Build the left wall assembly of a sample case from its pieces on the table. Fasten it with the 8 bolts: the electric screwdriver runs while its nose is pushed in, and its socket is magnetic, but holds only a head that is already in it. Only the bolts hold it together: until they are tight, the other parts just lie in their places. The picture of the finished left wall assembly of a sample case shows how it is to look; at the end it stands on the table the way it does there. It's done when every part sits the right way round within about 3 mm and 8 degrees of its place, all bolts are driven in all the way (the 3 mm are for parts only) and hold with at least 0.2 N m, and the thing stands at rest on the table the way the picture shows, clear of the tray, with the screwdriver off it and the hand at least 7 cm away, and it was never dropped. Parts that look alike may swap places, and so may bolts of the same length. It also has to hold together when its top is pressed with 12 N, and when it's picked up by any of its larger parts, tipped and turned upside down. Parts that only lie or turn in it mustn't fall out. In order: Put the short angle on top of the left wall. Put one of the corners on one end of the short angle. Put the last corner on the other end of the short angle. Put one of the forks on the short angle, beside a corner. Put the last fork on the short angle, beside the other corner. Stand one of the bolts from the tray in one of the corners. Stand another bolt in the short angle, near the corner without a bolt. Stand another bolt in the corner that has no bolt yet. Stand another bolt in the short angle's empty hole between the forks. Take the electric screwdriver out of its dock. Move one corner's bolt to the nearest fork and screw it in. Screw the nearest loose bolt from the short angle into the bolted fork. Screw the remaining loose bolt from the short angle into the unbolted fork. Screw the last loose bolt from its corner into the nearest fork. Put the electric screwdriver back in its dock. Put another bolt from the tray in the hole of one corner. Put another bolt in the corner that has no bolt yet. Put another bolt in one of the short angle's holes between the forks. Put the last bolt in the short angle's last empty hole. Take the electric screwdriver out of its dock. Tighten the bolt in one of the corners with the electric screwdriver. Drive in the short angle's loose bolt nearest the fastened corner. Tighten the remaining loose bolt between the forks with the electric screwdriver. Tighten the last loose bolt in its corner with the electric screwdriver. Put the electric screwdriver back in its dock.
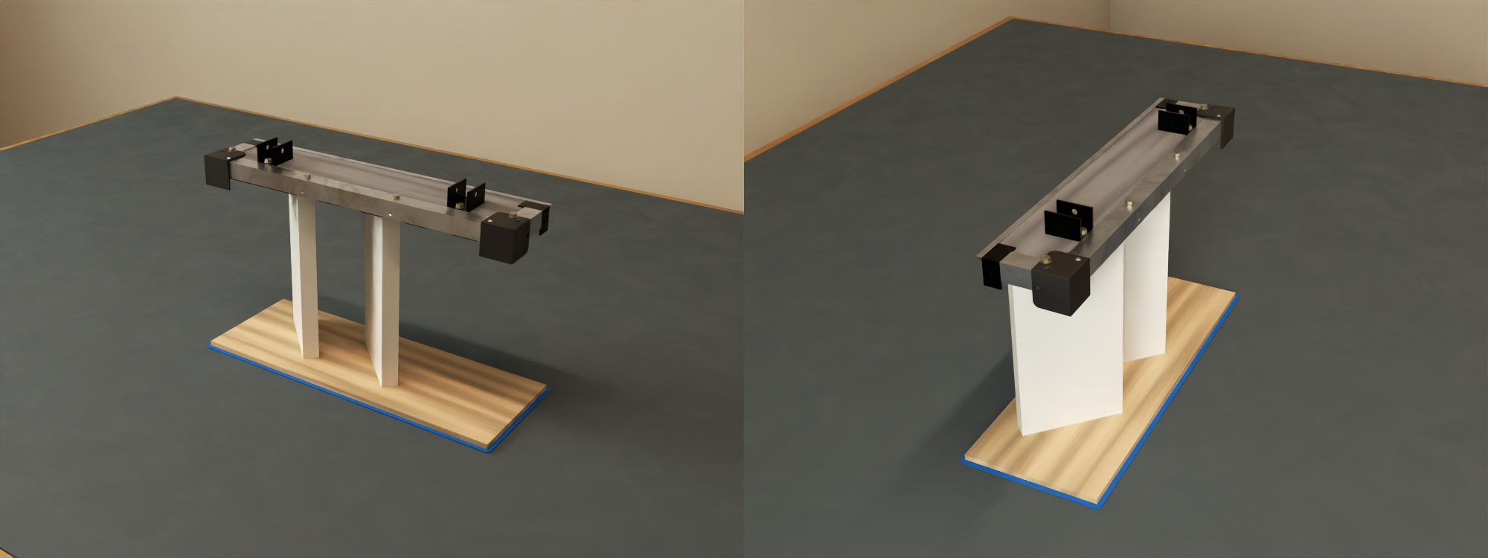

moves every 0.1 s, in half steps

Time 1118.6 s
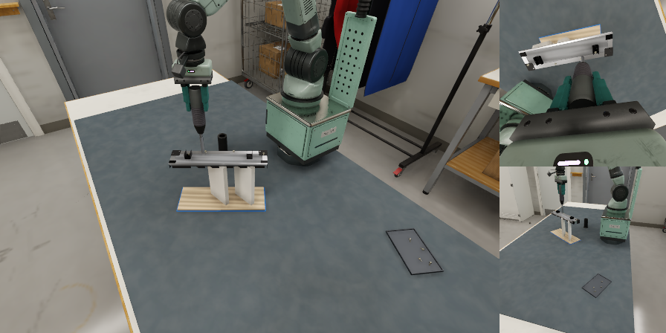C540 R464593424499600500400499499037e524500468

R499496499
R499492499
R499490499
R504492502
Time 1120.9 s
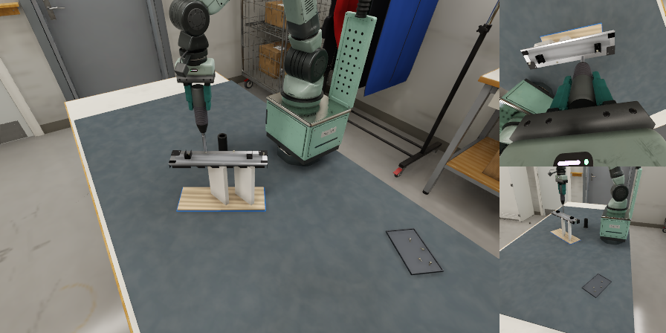C540 R465593425499600500400499499037e525500469

R499500499500500497500
R497498500
R499498501
R500500503
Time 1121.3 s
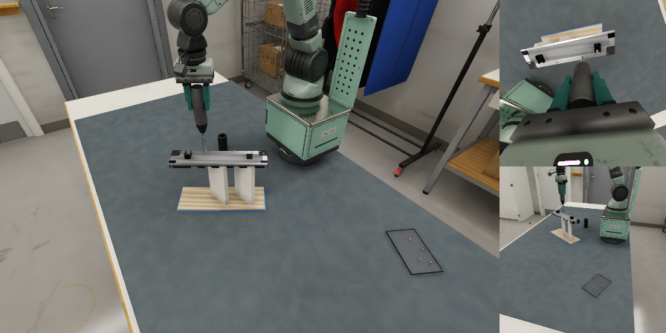C540 R465593425500600500400500499037e525500469

R503500503
R506498503
hold
R506500500
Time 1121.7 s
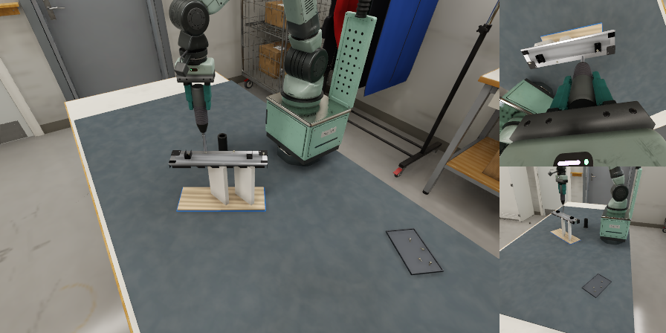C540 R466593425500600500400500499037e525500469

R504500499
R503500497
R502498496
R499498496
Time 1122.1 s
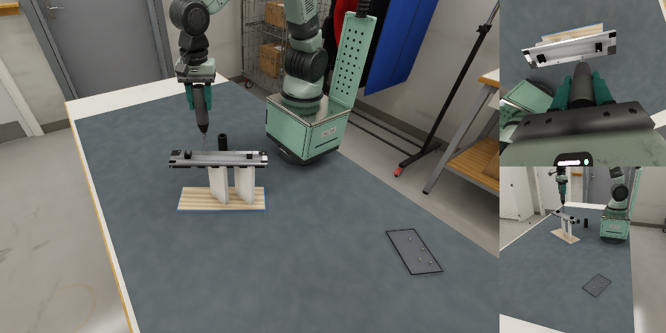C540 R466593425500600501400500499037e525500469

R497498497
R496498498
hold
R496498501
